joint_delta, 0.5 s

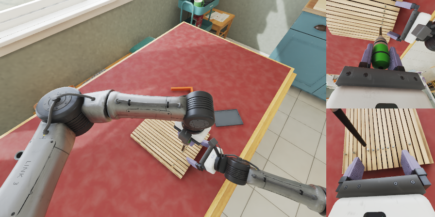R joints 32 60 -74 125 14 -24 -141, 403 -150 48, 54 66 -53, 78 -63 0, 94. L joints 85 5 -88 102 86 -93 57, 410 -88 214, 0 0 -100, -63 -77 0, 37. Torso joints 388. Base. Head 0 58. Camera 229 0 683, 54 0 -84, 0 -100 0

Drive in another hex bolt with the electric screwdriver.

R500499499499501499500500 L492497494498491505501490 B500500500 E499500
